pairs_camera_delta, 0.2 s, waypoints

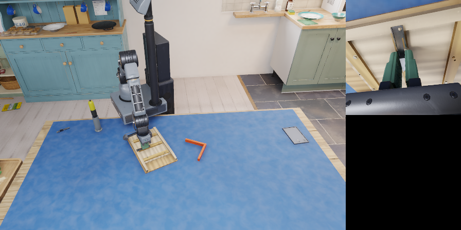R -165 180 1485, 3 79 61, -45 -53 71, 10. Base. Camera 1085, -3 -79 -61

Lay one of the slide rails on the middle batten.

position x=+0 y=+0 z=+0 rotation rx=+0.0 ry=+0.0 rz=+0.0 grip=+10
